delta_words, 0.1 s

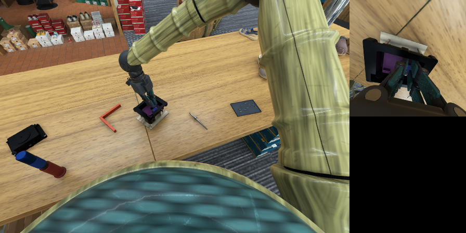R -123 564 504, 25 97 -8, 61 -9 79, 10. Base. Camera 653, 0 81 59, 100 0 0

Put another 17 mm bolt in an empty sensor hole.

R left 1 up 11 B500500500
